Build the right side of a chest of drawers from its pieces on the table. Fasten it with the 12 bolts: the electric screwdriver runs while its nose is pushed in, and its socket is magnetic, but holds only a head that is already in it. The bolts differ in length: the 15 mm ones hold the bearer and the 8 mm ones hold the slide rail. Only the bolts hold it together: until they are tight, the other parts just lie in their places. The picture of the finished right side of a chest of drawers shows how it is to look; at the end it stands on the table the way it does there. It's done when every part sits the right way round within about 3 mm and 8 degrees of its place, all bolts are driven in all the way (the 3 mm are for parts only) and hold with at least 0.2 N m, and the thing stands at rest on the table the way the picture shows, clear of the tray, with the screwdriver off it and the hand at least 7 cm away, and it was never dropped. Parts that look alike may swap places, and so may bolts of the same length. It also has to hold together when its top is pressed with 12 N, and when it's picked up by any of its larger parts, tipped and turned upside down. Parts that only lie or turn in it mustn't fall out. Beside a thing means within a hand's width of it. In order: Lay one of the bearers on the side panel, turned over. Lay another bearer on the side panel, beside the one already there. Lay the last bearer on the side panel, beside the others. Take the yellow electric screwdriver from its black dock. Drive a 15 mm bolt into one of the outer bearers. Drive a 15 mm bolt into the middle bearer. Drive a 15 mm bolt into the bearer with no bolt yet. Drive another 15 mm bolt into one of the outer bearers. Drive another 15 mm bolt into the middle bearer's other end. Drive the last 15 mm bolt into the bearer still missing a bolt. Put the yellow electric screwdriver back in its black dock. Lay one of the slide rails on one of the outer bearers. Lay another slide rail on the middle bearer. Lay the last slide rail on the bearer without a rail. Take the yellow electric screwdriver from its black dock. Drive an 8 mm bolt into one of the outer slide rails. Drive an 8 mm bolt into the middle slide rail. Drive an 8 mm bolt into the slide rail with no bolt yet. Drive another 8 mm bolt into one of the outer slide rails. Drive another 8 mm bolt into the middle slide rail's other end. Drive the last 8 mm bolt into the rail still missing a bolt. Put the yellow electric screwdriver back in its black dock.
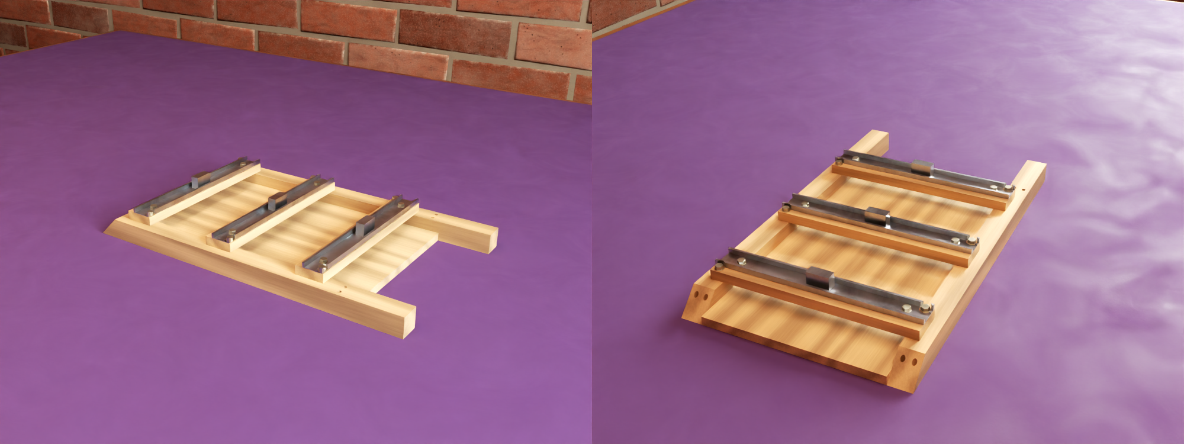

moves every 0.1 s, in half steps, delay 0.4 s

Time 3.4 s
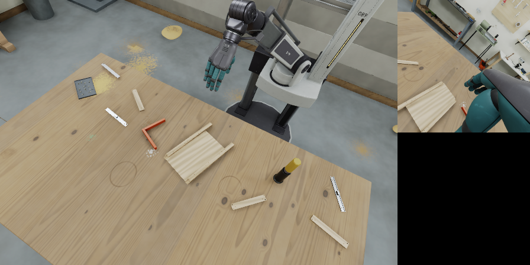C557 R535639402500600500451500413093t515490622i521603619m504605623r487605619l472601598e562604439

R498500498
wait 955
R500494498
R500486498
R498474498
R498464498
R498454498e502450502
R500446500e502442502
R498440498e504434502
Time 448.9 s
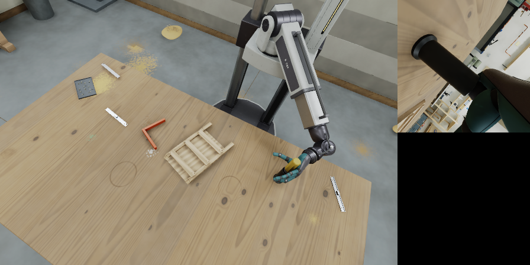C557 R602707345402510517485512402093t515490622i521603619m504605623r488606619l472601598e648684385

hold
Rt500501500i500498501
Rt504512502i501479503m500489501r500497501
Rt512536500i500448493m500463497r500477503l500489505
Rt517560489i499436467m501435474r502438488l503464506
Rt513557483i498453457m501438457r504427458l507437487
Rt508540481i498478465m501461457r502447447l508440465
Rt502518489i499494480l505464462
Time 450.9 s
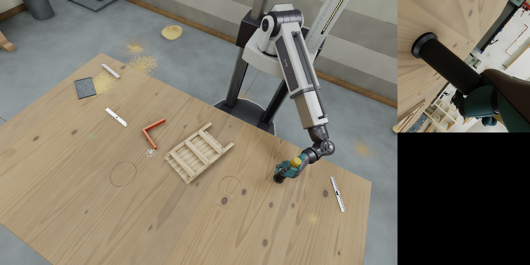C557 R601707345402510517485512402000t535562604i519533577m505529574r492525571l481530572e647685385

Rt498505497i500497487r499501491l504500484
Ri500497487r499502491l503500483
Rr499502490l503500482
Ri500497486m500501497
Rt498504498l503500482
Rr500502490
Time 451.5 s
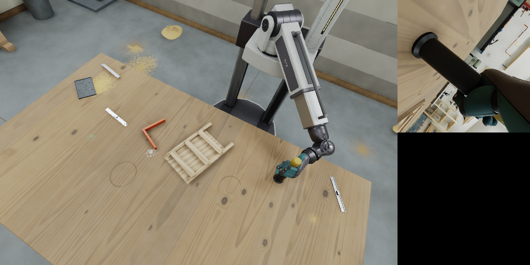C557 R601707345402510517485512402000t535565602i519532575m506529573r492526570l481529570e647685385

Rt498505498i500497485m500500498r500502489l503499482
hold
Rr499503489l502499481
hold
Ri501496484l502499481
Rr500503488
Rm500501499l502499480
hold
Rt498505497i501497483
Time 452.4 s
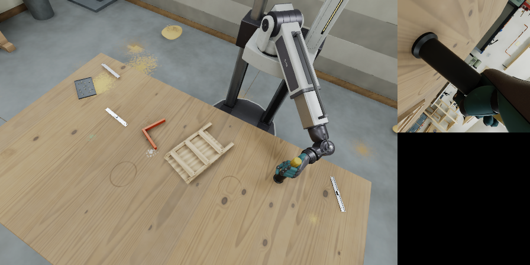C557 R601707345402510517485512402000t535565602i519532575m506529573r492526569l480528569e647685385

hold
Rt498505496m500500499l503499479
Rr500503487
hold
Ri500497482
Rr499504487
Rt498503498
Rt499500500l503499479
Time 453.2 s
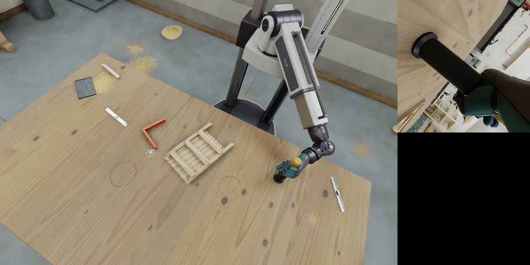C557 R601707345402510517485512402000t535566601i519532575m506529574r492526569l480528569e647685385

Rt500500501
hold
hold
hold
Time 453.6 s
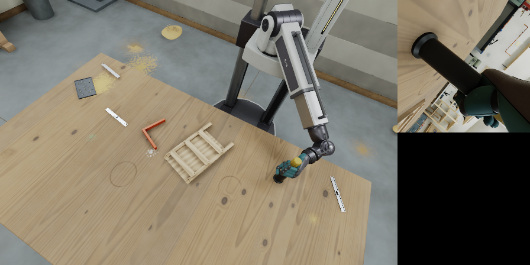C557 R601707345402510517484512402000t535565601i519531574m505529574r492526569l480528569e647685385

Rt499502499
hold
hold
Ri501498483m500499500r500504488
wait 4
Ri500499483m500501500
hold
hold
Rl502500480
hold
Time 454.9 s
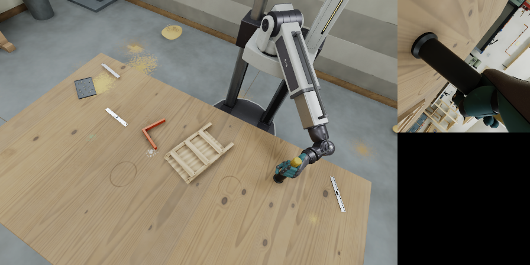C557 R601707345402510517484512402000t536564603i519531574m505529574r492526569l480527569e647685385

hold
Rr499504489
hold
hold
hold
hold
Ri500500483m500500499
hold
hold
Rl502500481
Ri501500483
hold
hold
Rm500499499
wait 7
Rm500501500r500505489
hold
hold
hold
Ri500500484
hold
Rr499504489
hold
hold
Ri501500484
hold
Rm501499499
R506490500
R506462502r500504488
R506432504
R500412504500500496500l502500482
R488408505500500494500m499500500
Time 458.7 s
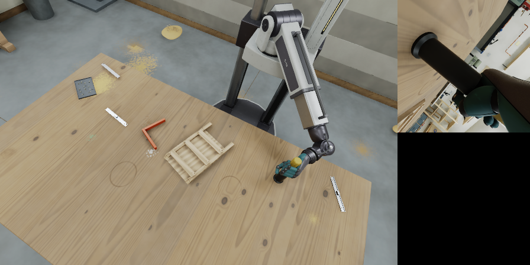C557 R601706345402510517484512402000t536564603i519531573m506529574r492526569l480527569e647684385

R475416510499504490500
R459432514499508482500r499504488
R437454522498512472500
R420474529498518464500m500501500
